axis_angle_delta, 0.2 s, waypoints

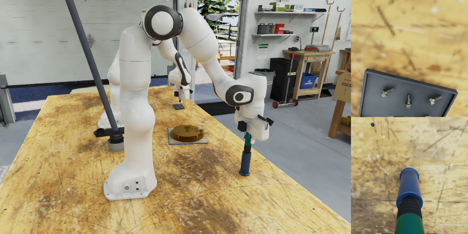R 531 -432 179, 1 0 -100, -1 -100 0, 30. L 560 533 53, -1 0 -100, 18 -98 0, 9. Camera -75 -1236 654, 29 88 -37, 95 -32 0

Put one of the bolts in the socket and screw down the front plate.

right position: 0.0 0.1 0.0; rotation: 1.00 0.00 0.09 0.3; gripper: 0.1
left position: 0.1 0.0 -0.2; rotation: 0.03 -0.47 -0.88 0.7; gripper: 0.9
